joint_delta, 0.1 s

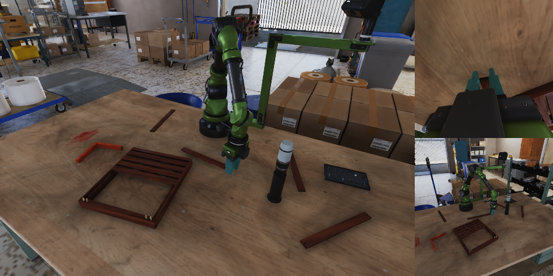R joints -34 25 7 118 -22 49 -44, 276 218 41, -1 -9 -100, 98 -18 0, 25. Camera 871 459 586, -72 -42 -54, -51 86 1

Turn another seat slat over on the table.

R528513513529538415495498
